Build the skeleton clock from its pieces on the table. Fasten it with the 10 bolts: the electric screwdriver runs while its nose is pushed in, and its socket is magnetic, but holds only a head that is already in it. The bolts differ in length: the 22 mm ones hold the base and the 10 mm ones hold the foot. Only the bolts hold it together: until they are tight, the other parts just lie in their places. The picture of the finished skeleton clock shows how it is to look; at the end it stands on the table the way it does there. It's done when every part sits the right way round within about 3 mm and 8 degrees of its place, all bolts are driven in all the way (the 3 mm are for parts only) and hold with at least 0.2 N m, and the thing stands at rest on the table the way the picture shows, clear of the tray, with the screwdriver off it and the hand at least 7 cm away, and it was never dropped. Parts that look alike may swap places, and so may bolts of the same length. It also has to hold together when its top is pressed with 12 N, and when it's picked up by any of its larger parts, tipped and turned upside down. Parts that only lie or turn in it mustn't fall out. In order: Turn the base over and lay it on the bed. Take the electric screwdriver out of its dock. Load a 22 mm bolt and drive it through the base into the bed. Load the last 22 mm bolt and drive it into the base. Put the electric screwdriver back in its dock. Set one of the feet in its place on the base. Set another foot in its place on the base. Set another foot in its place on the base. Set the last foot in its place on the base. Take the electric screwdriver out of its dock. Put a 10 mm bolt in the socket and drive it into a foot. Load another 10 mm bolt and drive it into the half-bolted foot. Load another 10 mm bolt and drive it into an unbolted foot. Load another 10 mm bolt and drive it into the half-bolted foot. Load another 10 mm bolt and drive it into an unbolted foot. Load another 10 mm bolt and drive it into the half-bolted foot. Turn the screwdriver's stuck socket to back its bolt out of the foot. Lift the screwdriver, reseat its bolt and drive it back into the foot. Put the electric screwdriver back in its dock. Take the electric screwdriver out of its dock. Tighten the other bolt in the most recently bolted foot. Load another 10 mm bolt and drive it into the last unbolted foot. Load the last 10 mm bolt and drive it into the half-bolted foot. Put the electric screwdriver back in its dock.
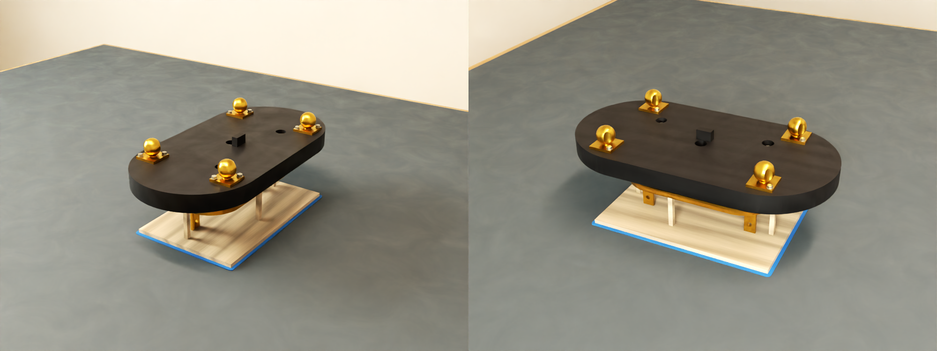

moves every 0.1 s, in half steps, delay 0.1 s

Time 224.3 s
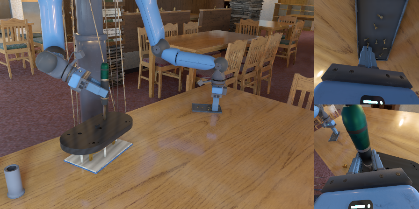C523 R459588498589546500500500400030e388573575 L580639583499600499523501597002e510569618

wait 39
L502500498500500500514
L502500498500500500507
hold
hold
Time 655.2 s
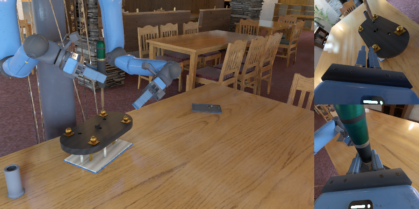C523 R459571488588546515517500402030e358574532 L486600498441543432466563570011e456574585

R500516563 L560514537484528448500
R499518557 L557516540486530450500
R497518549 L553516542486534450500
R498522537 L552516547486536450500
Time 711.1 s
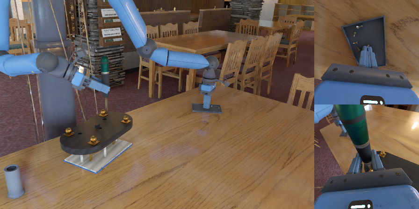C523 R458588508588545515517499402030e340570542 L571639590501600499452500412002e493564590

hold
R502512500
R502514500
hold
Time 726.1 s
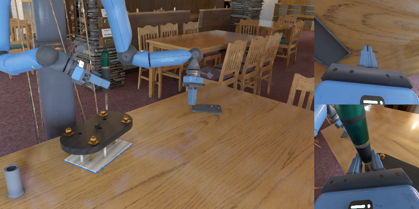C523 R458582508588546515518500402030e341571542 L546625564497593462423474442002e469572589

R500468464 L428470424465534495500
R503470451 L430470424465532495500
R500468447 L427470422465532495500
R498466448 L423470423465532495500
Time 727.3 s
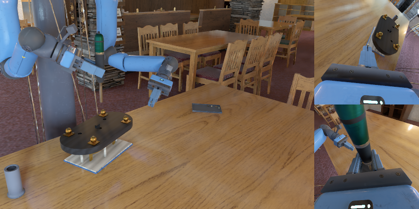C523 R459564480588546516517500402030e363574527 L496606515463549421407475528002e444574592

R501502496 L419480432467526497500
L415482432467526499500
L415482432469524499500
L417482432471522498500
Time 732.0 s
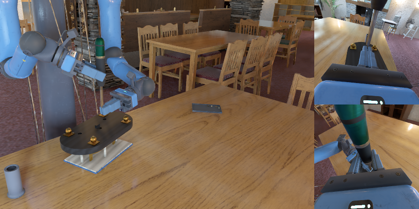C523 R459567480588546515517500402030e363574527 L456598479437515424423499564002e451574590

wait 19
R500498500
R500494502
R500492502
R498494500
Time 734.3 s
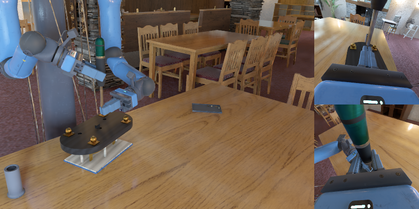C523 R459567480588546515517500402030e363574527 L456598479437515424423499564002e451574590

R498498498
R498500500
R498502500
R500502500
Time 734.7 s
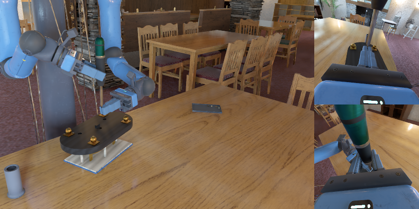C523 R459567480588546515517500402030e363574527 L456598479437514424423499564002e451574590

hold
L500498500498502500500
hold
L498498500500500500500
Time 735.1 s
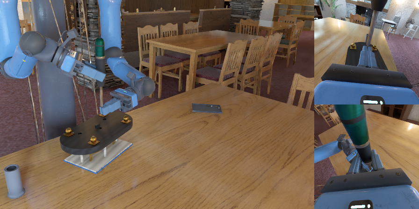C523 R459567480588546515517500402030e363574527 L456598479436514424423499564002e451574589

hold
hold
hold
hold
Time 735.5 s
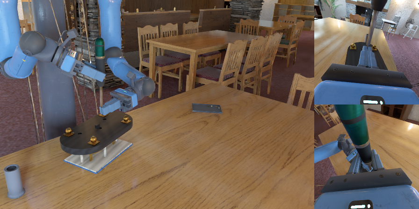C523 R459567480587546515517500402030e363574527 L456598479437514424423499564002e451574590

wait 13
R500504500
R500506500
R500508500
R500510500
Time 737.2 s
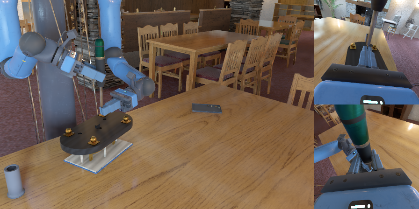C523 R459567480588546516518500402030e363574527 L456598479437515424423499564002e451574590

R500512500
R500512500
R502510500
hold
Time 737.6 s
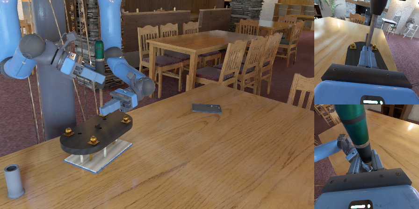C523 R459569480588545516518500402030e362574528 L456599479437515424423499564001e451574590

hold
hold
R500504500
hold
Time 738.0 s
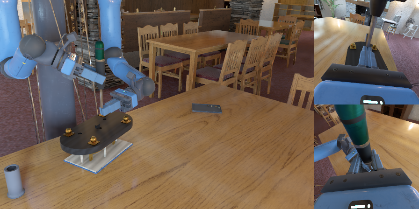C523 R459569480588546516518500402030e362574528 L456598479437515424423499564002e451574590

R500500500
R500496500
R500496500
R500500500
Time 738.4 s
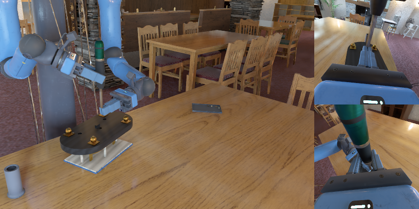C523 R459569480588546516518500402030e362574528 L456598479436515424423499564002e451574589

hold
L500498502
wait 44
L500498500500500500514
R500500500 L500498500500500500509
R500498500 L503498506
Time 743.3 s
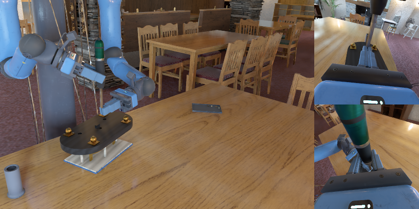C523 R459568480588545516518500402030e362574528 L456598479437515424423499564002e451574589

L515498522
L528500536
L537502545503498495500
L548504551511494490500
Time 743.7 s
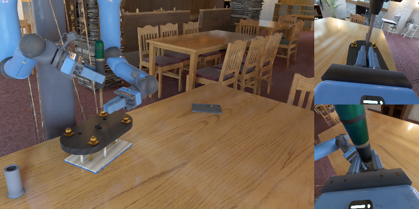C523 R459569479588546515517500402030e362574528 L461598485437515424423500564011e450574591

R500496500 L564506561516490485500
L575510567521488481500
L581514568525486480500
R497500507 L583516566525486480500
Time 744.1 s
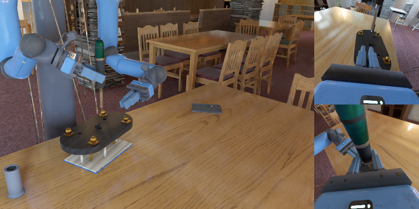C523 R459568479588546515518500402030e363574528 L475600498446532422418501558011e446574594

R491504524 L583518568527488480500
R486508543 L584520572530488481500
R482512557502500498500 L584520572530488481500
R481512562 L584520570532488483503
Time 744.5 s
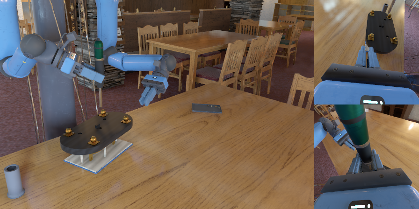C523 R457570486588545515517500402030e359574532 L493604513459554427413502550011e445574593

R481512562 L580522573532488483500
R483512559 L578524575532488483500
R482516551 L580522575534488485500
R484520541 L585520576534488487496
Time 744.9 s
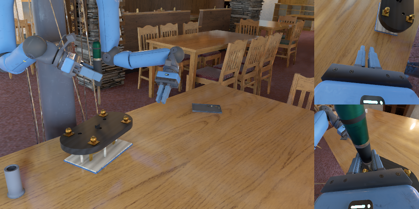C523 R453573499588545516517500402030e348572542 L511608529473574438409503542014e450574590

R490526528 L585520578534488487500
R494528515 L581522579536488486500
R497528507 L577522577537488488506
R498524502 L574522576537488490500
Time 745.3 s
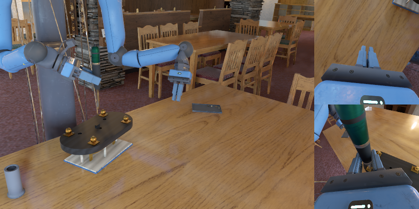C523 R451579504588545516518500402030e341570547 L528613546485589457406501535009e458574588

L579520577537488490500
L581518577535488489500
R500498500 L581518577535488491500
L581518577537488490500
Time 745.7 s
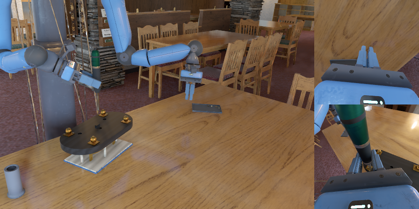C523 R451582504588545516518500402030e340569547 L545618563494598481403500526009e469572587

L584514574537488490500
L586512574535488493500
L584512574535488493500
L578514575535490493503
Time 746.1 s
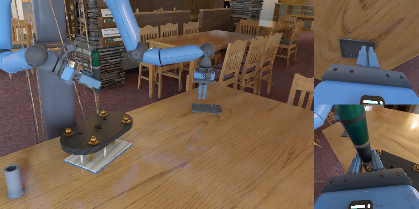C523 R451582504588545516518500402030e340569547 L563621579500600506401499516009e482569585

L571514570531490493503
L560516562525492494503
L541522542517494495497
L522524525510498497500
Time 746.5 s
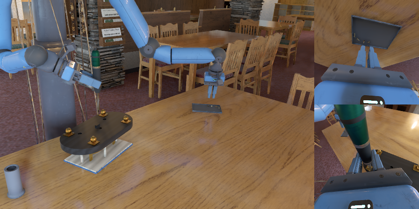C523 R451582504588545516518500402030e340569547 L577625594502596527400499509009e495563585

L510514511
hold
L500500500
hold
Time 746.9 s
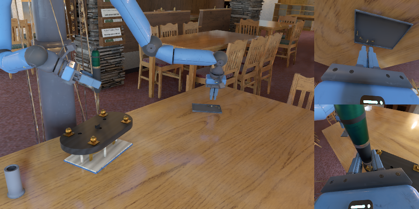C523 R451582504588545516518500402030e340569547 L579628596503596529400500509008e498561585

hold
hold
hold
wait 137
R501498504 L500500502502502500500
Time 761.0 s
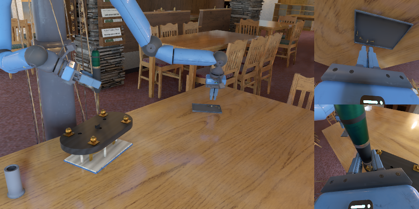C523 R451582504588545516518500402030e340569547 L579628596503596529400500509008e498561585

R502498510 L500502502508508497500
R500500512 L500508502514516496500
R499504508 L500512502519522495500
R500506502 L500514502521526495500
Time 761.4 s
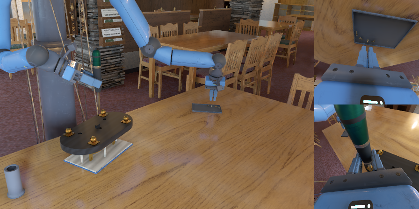C523 R451582506588545516518500402030e339569547 L579630596507593536401501517008e497562584

R500508500 L498514502521526495500
R500508500 L501516504519522495500
R500508500 L505522509512514496500
R500506500 L503524510506508499500
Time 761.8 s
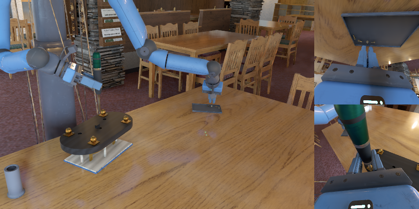C523 R451584506588545516518500402030e339569547 L579633597518586547406501534008e492564582

R498504500 L501518508
R498504500 L501512504
R498504498 L500510502
R500504498 L500506500
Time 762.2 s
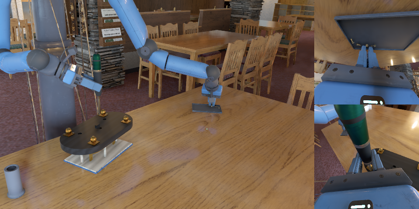C523 R451586506588545516518500402030e339569548 L580637598519586548407501536008e493564582

hold
hold
R500498500 L498504500500500500492
R500498500498500500500
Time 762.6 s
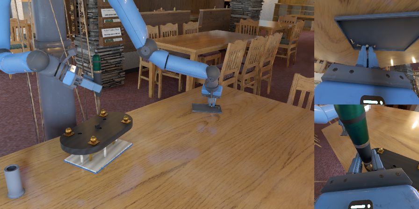C523 R451586506588545516518501402030e339569548 L580638598519585548407501536008e493564582

hold
hold
R500498500
hold
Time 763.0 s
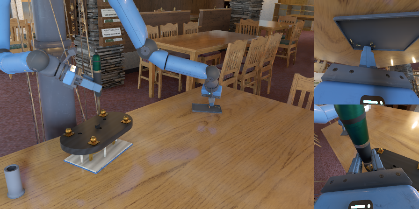C523 R451586506588545516518500402030e339569548 L580638598520585548407501536000e493564582

L500500500
hold
hold
hold
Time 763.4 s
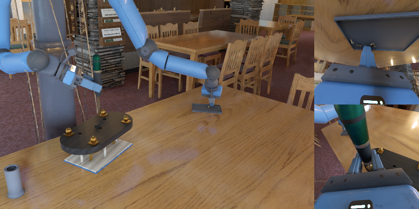C523 R451586506588545516518500402030e339569548 L580638598519585548407501536000e493564582

hold
hold
hold
hold
